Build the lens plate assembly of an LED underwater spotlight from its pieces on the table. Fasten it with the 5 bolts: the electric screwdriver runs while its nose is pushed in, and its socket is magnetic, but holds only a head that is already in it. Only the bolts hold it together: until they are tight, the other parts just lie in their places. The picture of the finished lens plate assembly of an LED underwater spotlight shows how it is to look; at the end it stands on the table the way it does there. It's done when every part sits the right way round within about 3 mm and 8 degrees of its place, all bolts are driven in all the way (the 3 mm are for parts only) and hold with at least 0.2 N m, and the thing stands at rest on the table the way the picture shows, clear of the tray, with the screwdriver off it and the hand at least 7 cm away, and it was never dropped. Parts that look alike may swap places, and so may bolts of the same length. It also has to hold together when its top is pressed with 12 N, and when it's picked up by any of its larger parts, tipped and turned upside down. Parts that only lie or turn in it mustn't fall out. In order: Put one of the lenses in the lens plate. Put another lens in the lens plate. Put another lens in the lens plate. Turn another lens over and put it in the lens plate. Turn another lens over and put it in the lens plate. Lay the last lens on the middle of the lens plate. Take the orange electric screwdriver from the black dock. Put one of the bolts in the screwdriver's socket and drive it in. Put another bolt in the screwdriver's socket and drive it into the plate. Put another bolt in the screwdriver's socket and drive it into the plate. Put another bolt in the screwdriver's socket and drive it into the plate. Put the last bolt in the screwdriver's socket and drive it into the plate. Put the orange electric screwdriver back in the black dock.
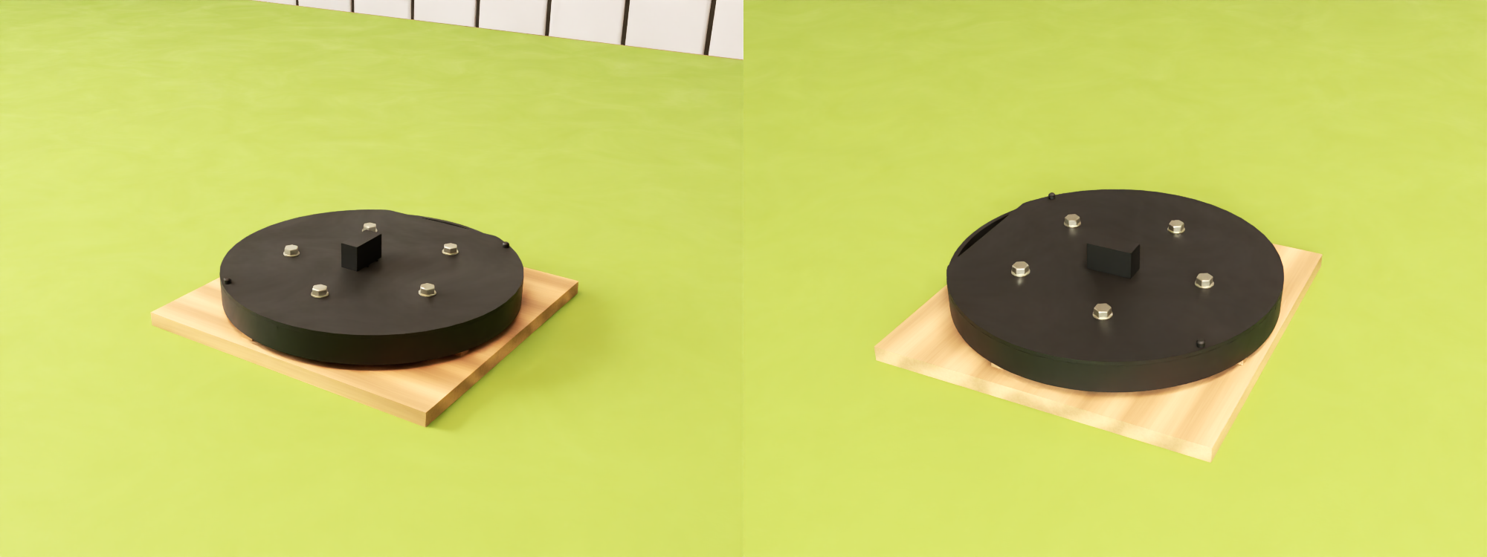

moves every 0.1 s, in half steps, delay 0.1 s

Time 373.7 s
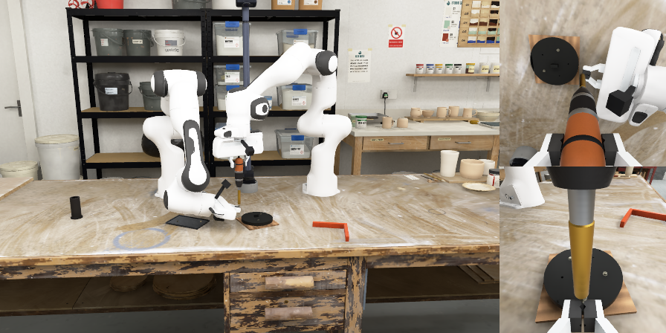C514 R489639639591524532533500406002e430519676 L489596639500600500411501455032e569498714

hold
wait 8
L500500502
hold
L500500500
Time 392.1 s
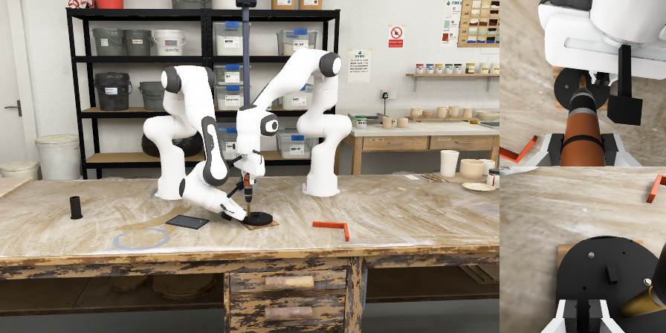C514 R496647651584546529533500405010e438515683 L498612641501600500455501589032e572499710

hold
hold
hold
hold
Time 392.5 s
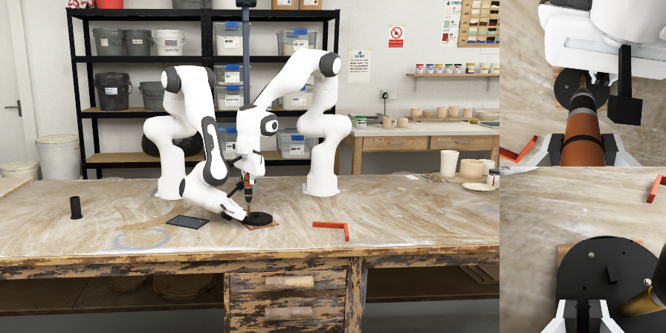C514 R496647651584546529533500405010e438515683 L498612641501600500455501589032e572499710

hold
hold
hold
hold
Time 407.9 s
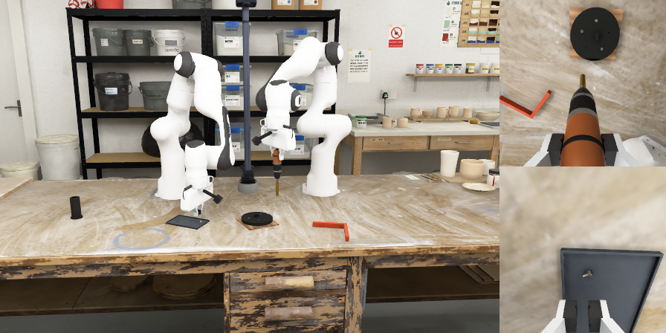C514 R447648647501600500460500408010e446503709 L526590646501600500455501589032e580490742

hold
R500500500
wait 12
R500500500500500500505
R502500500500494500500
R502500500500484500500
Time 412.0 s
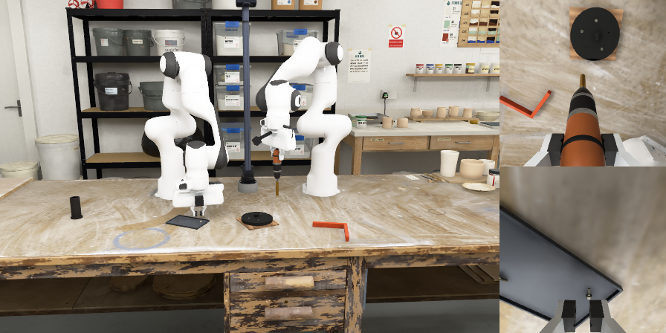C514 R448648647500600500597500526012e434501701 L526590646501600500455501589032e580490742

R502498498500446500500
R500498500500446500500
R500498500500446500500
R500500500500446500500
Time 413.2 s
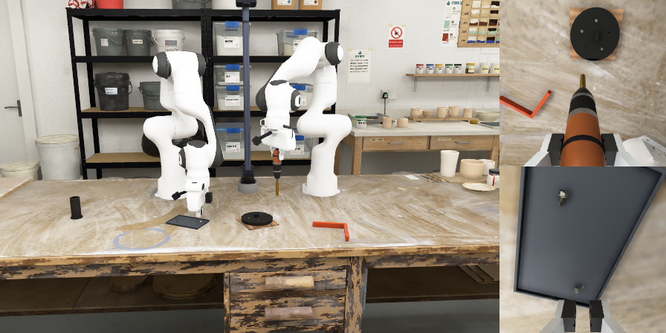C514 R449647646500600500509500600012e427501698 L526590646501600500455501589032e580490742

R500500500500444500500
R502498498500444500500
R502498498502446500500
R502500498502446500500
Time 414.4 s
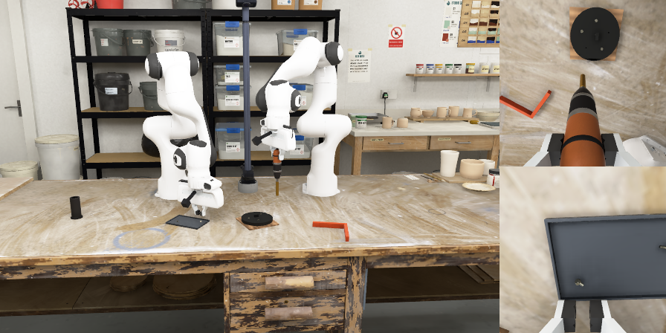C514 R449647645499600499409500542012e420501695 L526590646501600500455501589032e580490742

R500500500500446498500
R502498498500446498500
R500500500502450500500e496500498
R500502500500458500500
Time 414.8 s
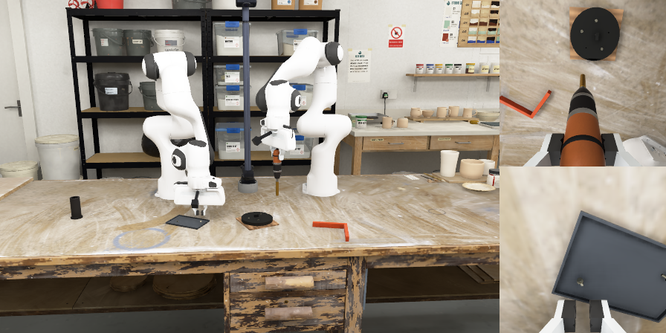C514 R449647645500600499400500503012e417501694 L526590646501600500455501589032e580490742

R500506500500472500500
R500512500500488500500
R500510500
R500506502
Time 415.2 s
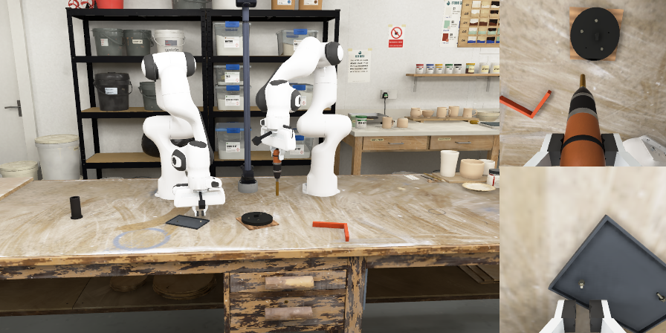C514 R449648645500600499402500480012e417502693 L526590646501600500455501589032e580490742

hold
hold
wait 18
R500500500500504500503
R498498500500512500500
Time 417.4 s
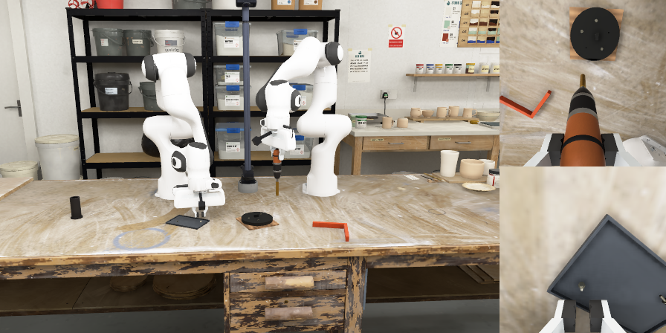C514 R449649645500600499402500481012e418502692 L526590646501600500455501589032e580490742

R492498497500524500500
R488498497500538500495
R486500499500548500500
R484498499500552500500
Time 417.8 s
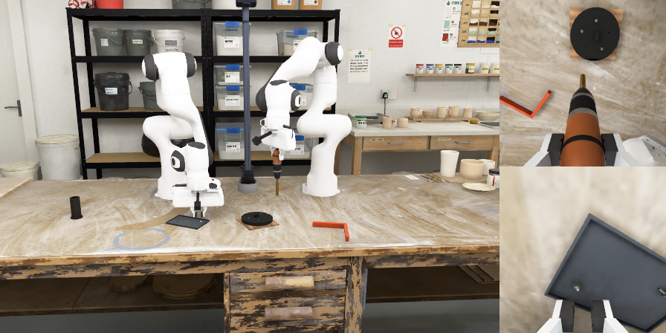C514 R448648645500600499400500498014e418502693 L526590646501600500455501589032e580490742

R484500497500554500500
R484498497500554500500
R486500499500554500500
R484498499500554500500
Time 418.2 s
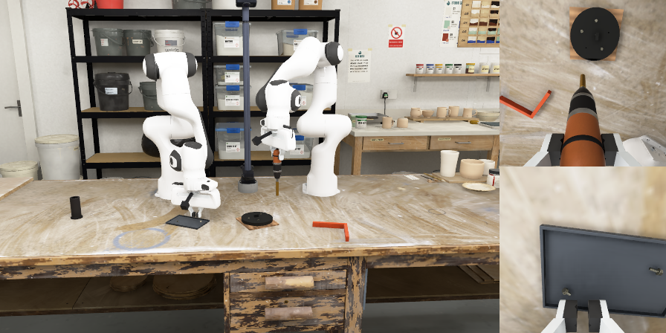C514 R445648645500600499407500536009e419501694 L526590646501600500455501589032e580490742

R484498497500554502500
R484496497500552502500
R484498499500552500500
R484498499500552500500
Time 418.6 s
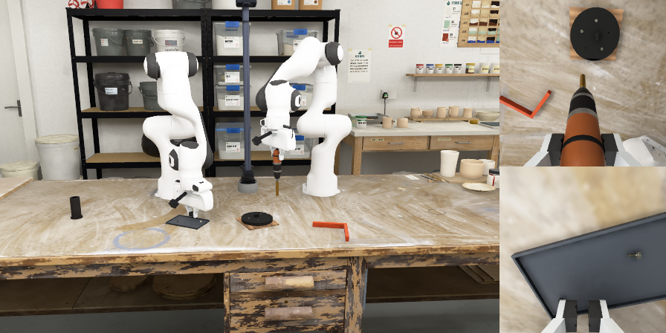C514 R441648644500600499428500570009e420501695 L526590646501600500455501589032e580490742

R484498497500554500500
R484498497500554500500
R484500499500552500500
R484500499500552502500
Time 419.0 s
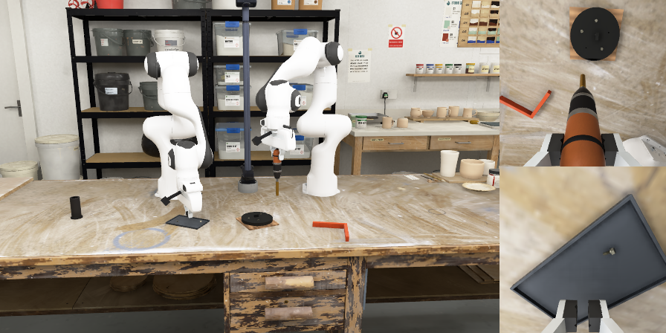C514 R438647644500600500461500592009e420500696 L526590646501600500455501589032e580490742

R482498499500552502500
R484496499500554500500
R484496499500554500500
R484498499500552500500
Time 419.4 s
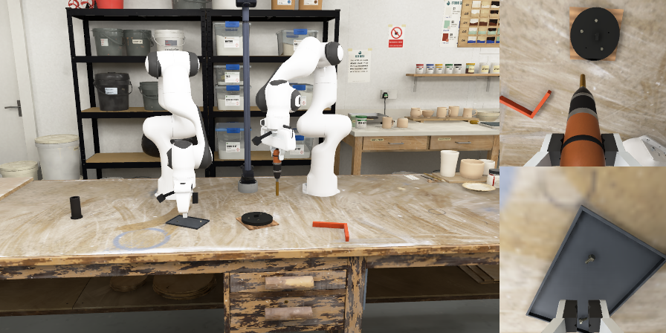C514 R435647644500600500499500600009e421500697 L526590646501600500455501589032e580490742

R484498499500552500500
R484498497500554500500
R486498497500550500500
R486500497500542500500
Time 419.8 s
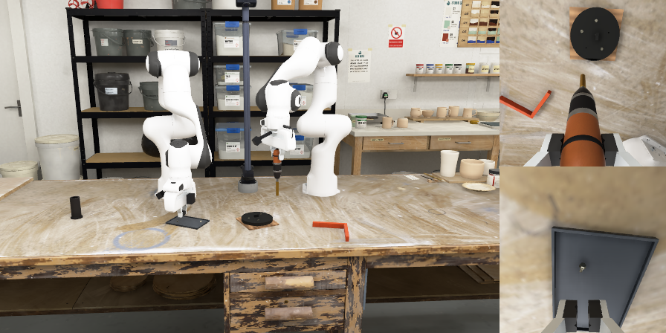C514 R432647644500600500538500593009e421500698 L526590646501600500455501589032e580490742

R490504499500530502500
R496510500
R498512502500504500500e511508489
hold
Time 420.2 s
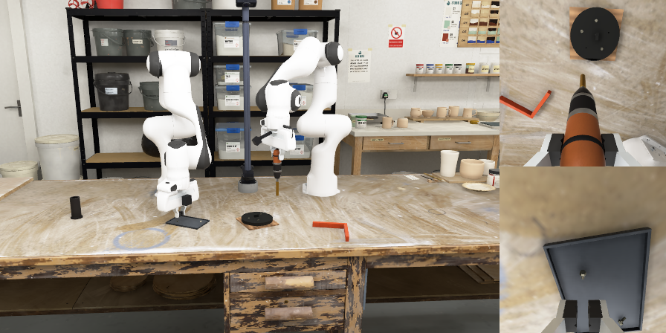C514 R430647643500600500558500581009e422500697 L526590646501600500455501589032e580490742

R500502500
hold
hold
hold
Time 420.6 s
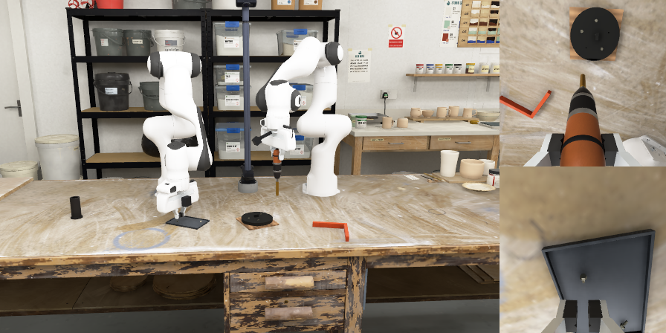C514 R430648643500600500558500581009e423501696 L526590646501600500455501589032e580490742

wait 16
R502500500500504500500
R504500500500512500500
R508498501500524500500
R512498499500538500500
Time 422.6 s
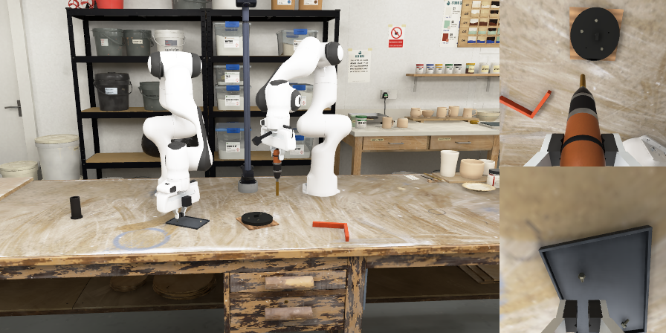C514 R430648643500600500563500578009e423501696 L526590646501600500455501589032e580490742

R518496499500548500500
R518498499502554500500
R520498499500556500500
R518500499500556502500
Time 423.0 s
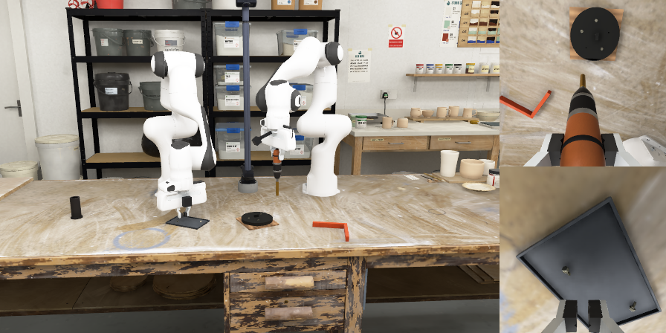C514 R434648643501600500586499550009e426501698 L526590646501600500455501589032e580490742

R518500499500554502500
R518498497500554500500
R520498497500554500500
R520498497500554500500
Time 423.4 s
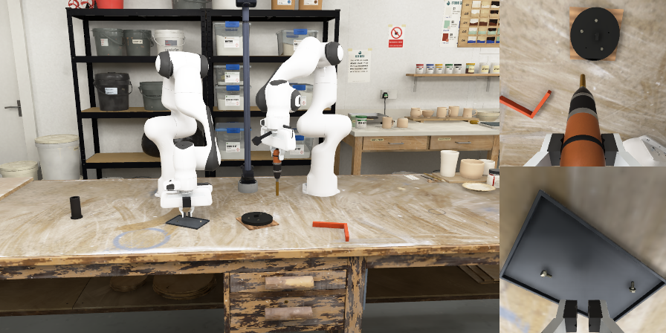C514 R438648643500600500599500512009e430501699 L526590646501600500455501589032e580490742

R520500497500554500500
R518498497500556500500
R518498499500554500500
R518496497500554500500
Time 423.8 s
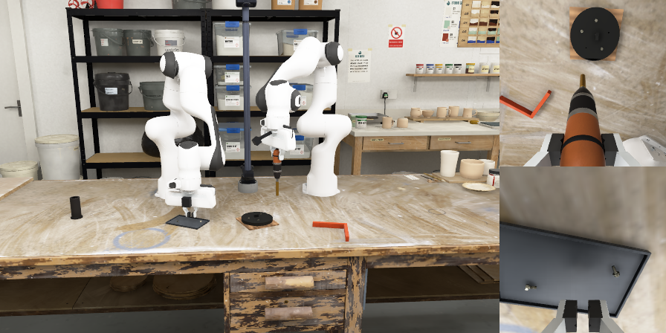C514 R442647642500600500596500471009e434502700 L526590646501600500455501589032e580490742

R518496497500554500500
R520496497500554500500
R518498499500552500500
R516500499500546500500
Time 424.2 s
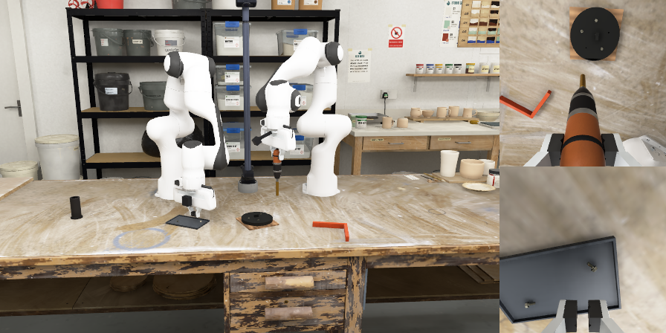C514 R446647642501600500577500436009e438502702 L526590646501600500455501589032e580490742

R512504501500534500500
R506510500500518500500
R502514502
hold
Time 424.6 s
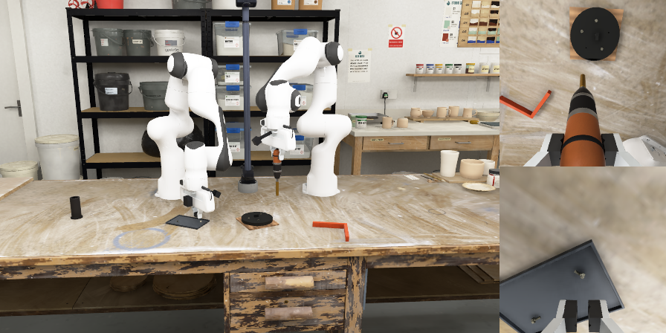C514 R448648641501600500561500421009e441503703 L526590646501600500455501589032e580490742

hold
hold
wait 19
R496500500500494500500
R494498500500484500500
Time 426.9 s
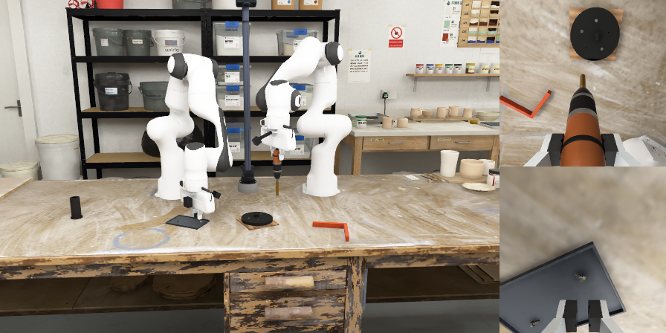C514 R448649642501600500562500422009e441504702 L526590646501600500455501589032e580490742

R490498501500470500500
R486498501500454500500
R482498503500446500500e486496495
R482498501500444500500
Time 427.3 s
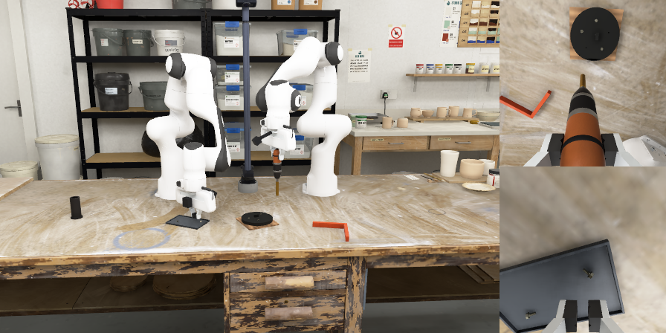C514 R446648642500600500577500436009e439503701 L526590646501600500455501589032e580490742

R482498501500444500500
R480498501500444500500
R480500503500444500500
R480500501500444500500
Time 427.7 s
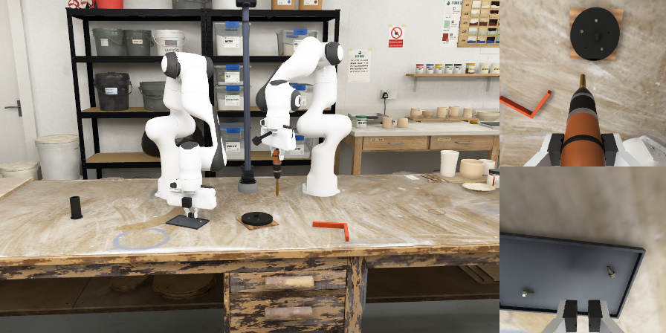C514 R442648642500600500596500473009e435502700 L526590646501600500455501589032e580490742

R482500501500444500500
R482498503500446500500
R480498503500446500500
R482498503500444500500
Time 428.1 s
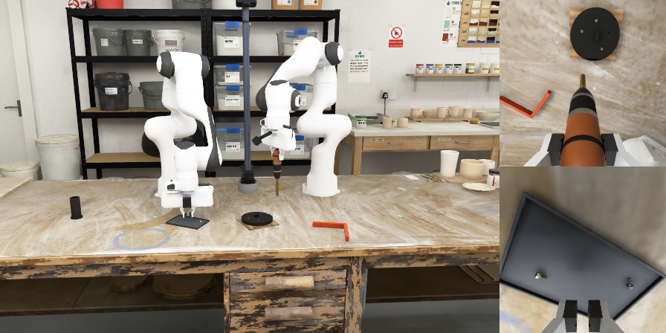C514 R438648643500600500599500514009e431501699 L526590646501600500455501589032e580490742

R482498501500444500500
R480498503500446500500
R478496501500446500500
R480498501500444500500
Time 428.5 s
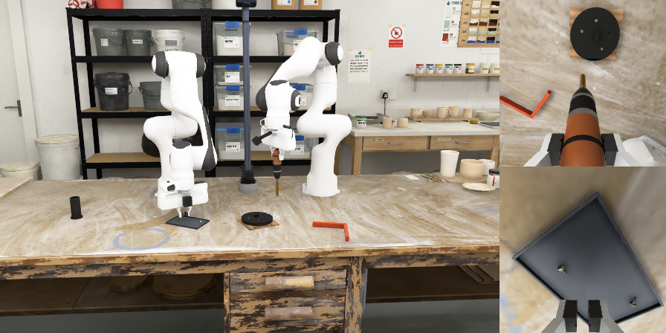C514 R434647643500600500585500553009e426501698 L526590646501600500455501589032e580490742

R484498501500450500500
R484500501500458500500
R490506501500472500500
R494514502500488500500
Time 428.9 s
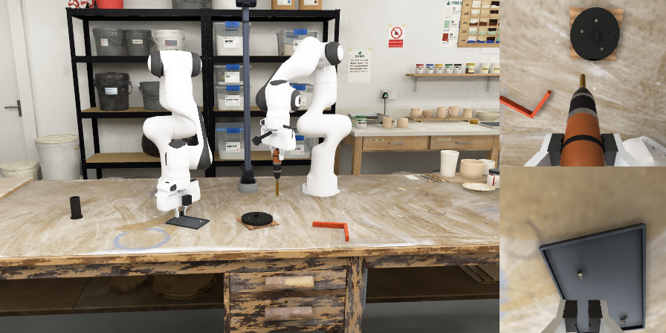C514 R430647643499600500560501580009e422500698 L526590646501600500455501589032e580490742

R500512502
R500506500500500500500
hold
hold
